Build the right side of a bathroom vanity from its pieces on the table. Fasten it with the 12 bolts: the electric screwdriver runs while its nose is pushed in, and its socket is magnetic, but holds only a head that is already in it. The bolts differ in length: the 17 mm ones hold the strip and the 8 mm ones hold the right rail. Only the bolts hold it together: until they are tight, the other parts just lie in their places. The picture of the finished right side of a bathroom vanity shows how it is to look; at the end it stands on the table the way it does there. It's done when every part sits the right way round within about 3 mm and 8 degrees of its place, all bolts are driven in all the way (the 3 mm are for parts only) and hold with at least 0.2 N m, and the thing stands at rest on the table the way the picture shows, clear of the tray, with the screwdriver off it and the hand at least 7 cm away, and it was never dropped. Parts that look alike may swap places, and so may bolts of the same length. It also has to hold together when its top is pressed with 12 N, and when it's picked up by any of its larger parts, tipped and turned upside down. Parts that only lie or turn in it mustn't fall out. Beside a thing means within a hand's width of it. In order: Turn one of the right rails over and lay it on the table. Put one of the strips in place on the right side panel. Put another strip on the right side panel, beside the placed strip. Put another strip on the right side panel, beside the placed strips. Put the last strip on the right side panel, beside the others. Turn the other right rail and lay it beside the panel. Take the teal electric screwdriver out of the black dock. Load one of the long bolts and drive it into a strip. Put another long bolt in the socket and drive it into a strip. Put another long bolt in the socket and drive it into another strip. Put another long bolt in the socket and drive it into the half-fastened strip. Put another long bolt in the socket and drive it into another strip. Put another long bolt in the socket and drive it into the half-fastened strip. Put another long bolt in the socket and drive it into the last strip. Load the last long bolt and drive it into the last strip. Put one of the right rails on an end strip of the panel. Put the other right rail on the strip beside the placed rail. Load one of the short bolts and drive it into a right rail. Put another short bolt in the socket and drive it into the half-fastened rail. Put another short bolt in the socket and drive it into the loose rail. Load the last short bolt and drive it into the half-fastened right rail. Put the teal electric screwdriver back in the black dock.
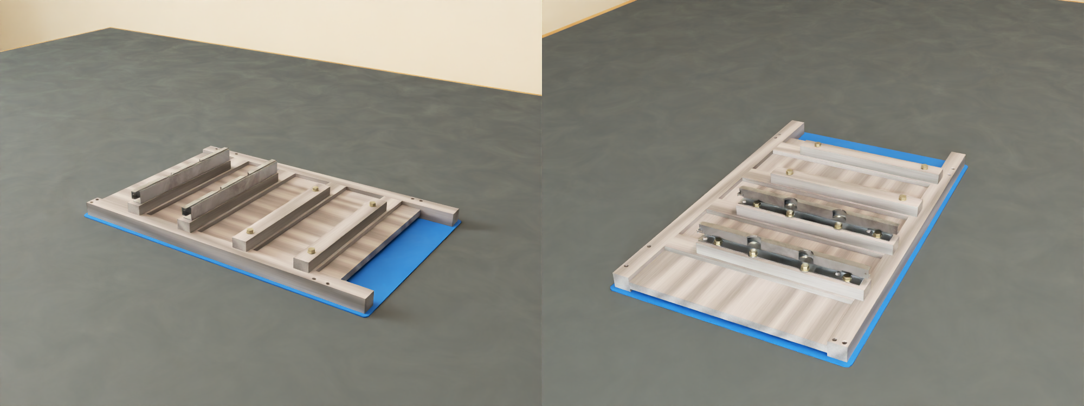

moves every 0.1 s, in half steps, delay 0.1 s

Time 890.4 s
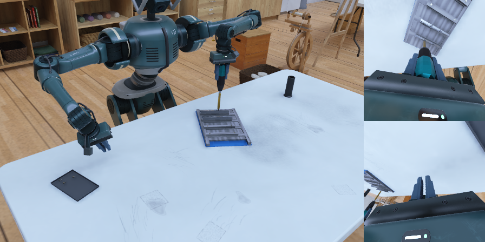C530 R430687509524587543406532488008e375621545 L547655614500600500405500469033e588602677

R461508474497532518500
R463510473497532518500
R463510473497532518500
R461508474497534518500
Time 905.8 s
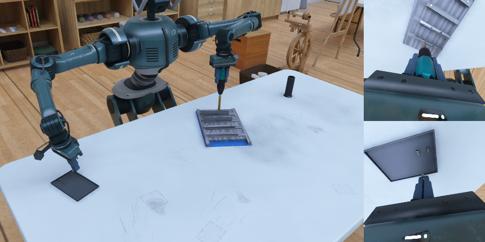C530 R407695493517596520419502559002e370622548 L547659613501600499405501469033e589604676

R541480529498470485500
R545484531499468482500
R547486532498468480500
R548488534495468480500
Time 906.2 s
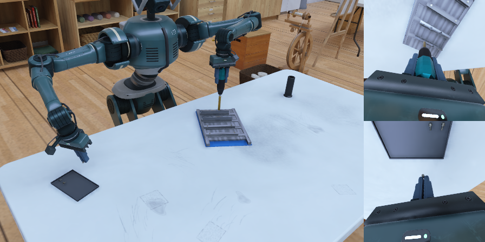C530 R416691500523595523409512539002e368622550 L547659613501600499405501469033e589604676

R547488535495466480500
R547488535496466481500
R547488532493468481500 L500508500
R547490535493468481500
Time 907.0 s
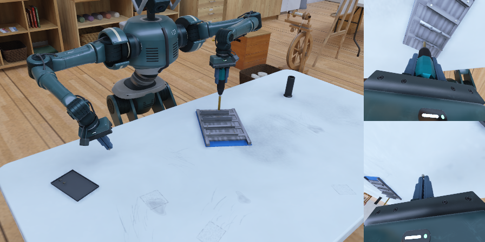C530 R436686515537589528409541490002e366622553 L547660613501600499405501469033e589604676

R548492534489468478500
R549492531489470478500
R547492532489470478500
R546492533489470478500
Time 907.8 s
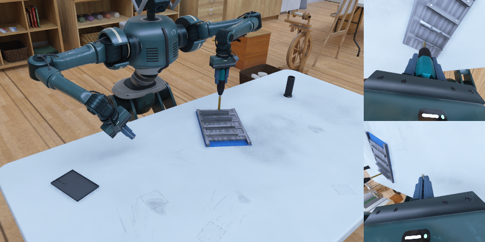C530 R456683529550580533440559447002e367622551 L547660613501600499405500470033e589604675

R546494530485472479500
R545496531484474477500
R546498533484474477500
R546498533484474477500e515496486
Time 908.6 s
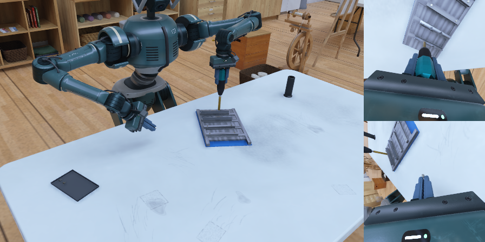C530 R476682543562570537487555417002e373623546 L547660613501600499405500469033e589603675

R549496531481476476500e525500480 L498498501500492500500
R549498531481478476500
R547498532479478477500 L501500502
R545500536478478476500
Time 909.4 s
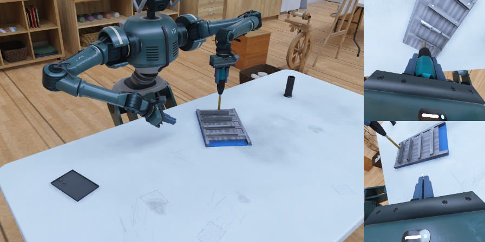C530 R496682557572558540531524408002e384626538 L547659613501600499406500466033e589603676

R542504531479482477500
R536504525481486481500
R529500520485490483500
R521498515490492487500
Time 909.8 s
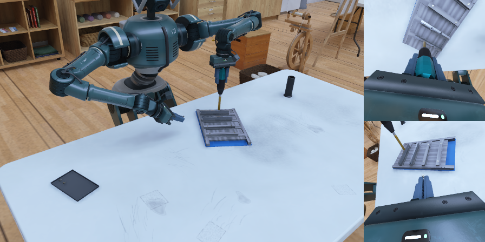C530 R504682563575552540545505411002e391629535 L547659613501600499406500466033e589603676

R512500509493496492500
R507500503496498498500
hold
hold
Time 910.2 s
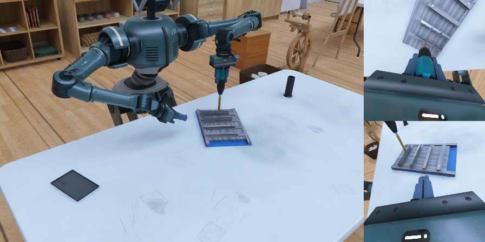C530 R507682565576550541548499412002e394631534 L547659613501600499406500466033e589603676

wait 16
L500500500
L500498500
L500496500
L500492500
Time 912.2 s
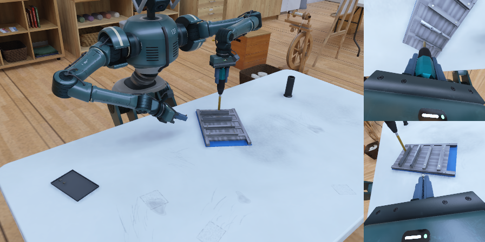C530 R507682565576550541548499412002e394631534 L547659613501600499406500466033e589603676

L500488500
L500486500
L499490498
hold
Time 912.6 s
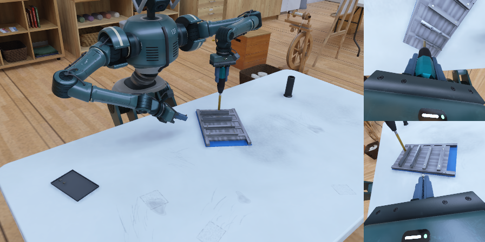C530 R507682565576550541548499412002e394631534 L547658613501600500406500466033e589603676

hold
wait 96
L500488500
L500478500
L497468495
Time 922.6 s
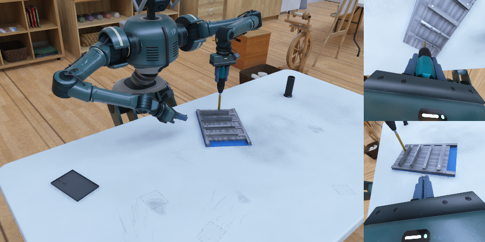C530 R507682565576550541548499412002e394631534 L547657613501600500406500466033e589602675

L490464487
L473462467500502500500
L454464446500504500500
L441464433500504500500e473460409
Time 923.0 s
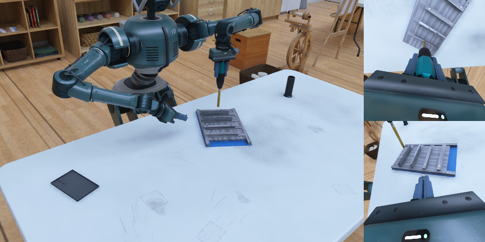C530 R507682565576550541548499412002e394631534 L544650610500600499406500466033e588599671

L437462426500504500500
L439462422498504501500
L440466420498504501500
L440470420498504501500e447474415
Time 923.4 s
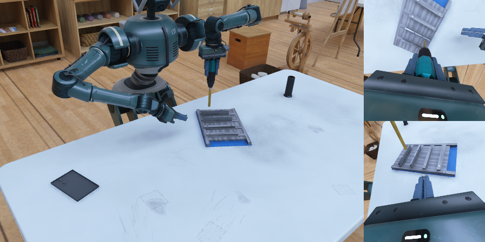C530 R507682565576550541548499412002e394631534 L531642595500600500405500469033e581591651

L438472421499504498500
L436474422499506498500
L436478424
L444482434498504501500
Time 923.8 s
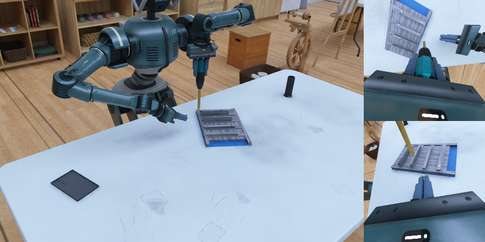C530 R507682565576550541548499412002e394631534 L518637578501600500404501472033e568587633

L453484445498504501500e447492455
R500500500 L468494463
L483502480
L495510491
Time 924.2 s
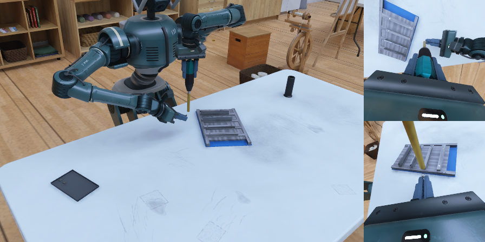C530 R507682565576550541548499412002e394631534 L508634566500600500403500475033e557586622

L498512497
L497510499
L500504500
hold
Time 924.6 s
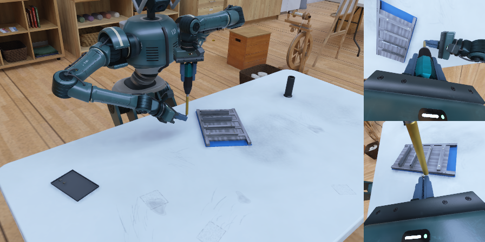C530 R507682564576550541548499412002e394631534 L507637564500600499403500475033e556587621

hold
hold
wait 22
L499498503
L499500505
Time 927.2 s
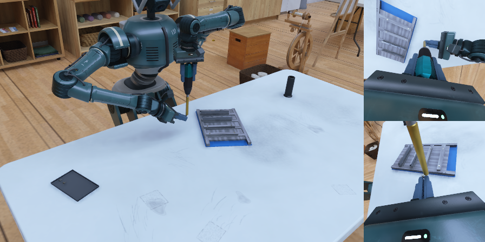C530 R507682564576550541548499412002e394631534 L507637564500600499403500475033e556587621

L498500508
L497502511
L497502511
R500498500 L499504505
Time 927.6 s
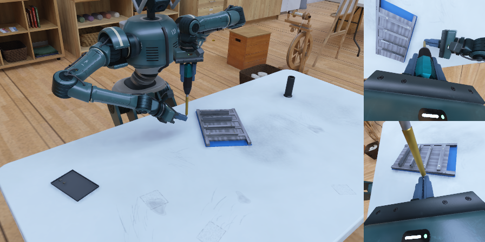C530 R507682564576550541548499412002e394631534 L506638566500600499403500475033e557587621

L499504503
L500504500
L501502502500492500500
R500498500 L501502502500476500500
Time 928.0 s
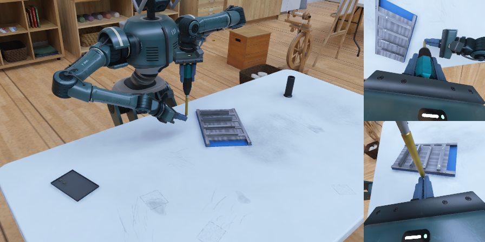C530 R507682564576551541548499412002e394631534 L506638567500600499403500474033e558587622

L499500503500466500500
L497500502502462499500
L495502499502462499500
L495502496503462501500e490488499
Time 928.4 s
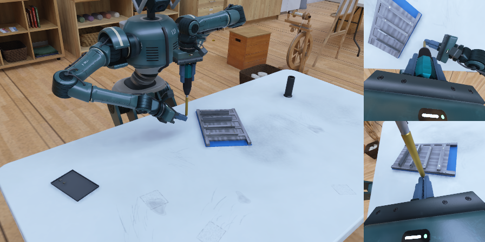C530 R507682565576551541548499412002e394631534 L506639567501600499413500451033e557586622

L500500496501460502500
L502500499498460501500
L503502501498462501500
L502502503500462500500
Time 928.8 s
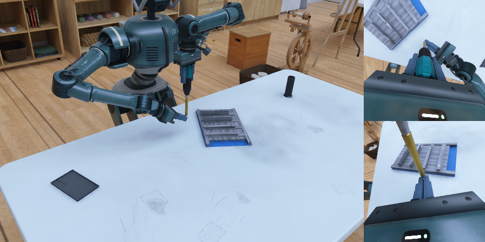C530 R507682564576551540547499412001e394631534 L506639566500600499433500426033e556584623

L499500503500462500500
L497500502500462500500
L495500499502462499500
L496500498502462499500
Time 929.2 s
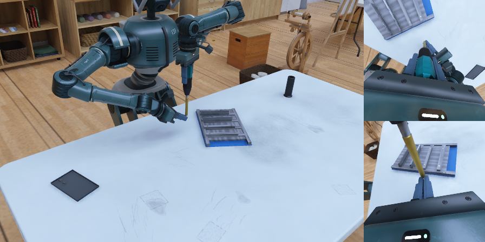C530 R507682565576551541548499412001e394631534 L505639566501600499457500410033e555582623

L499498498501462502500e492486502
L500498500499462503500
L498498501500462500500
L497498499500462500500
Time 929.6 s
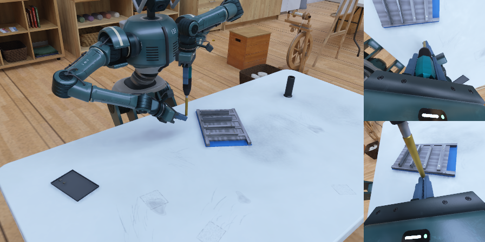C530 R507682565576551541548499412002e394631534 L505639565501600499481499402033e554580624

L499498498501462502500
L500498500501462502500
L500498500500462500500
L499498498500462500500
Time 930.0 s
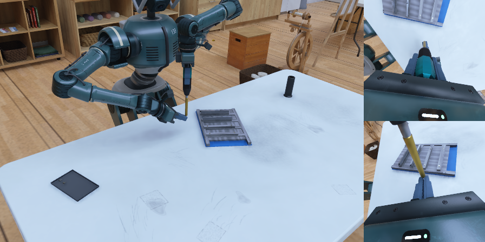C530 R507682564576550541548499412002e394631534 L505639564501600499509499400033e552578624

L499498498500462500500
L499498498498462501500
L500498500498462501500e492486507
L500500500501462502500
